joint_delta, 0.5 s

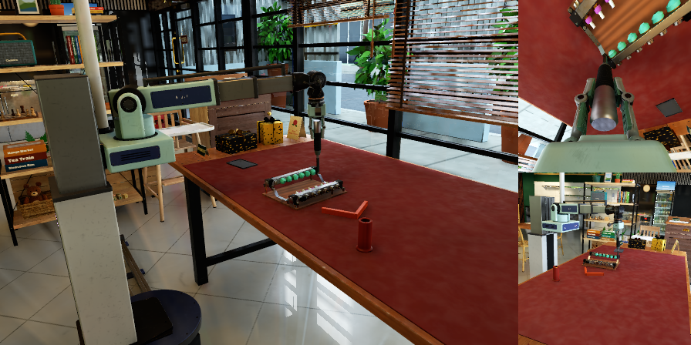R joints 18 93 126 126 3 -90 -76, 743 -205 223, 7 3 -100, -85 52 -4, 29. Torso joints 685. Base. Camera -264 -1492 593, 46 83 -31, 87 -50 -4

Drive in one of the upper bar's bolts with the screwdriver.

R500497499499500504500471 B500500500
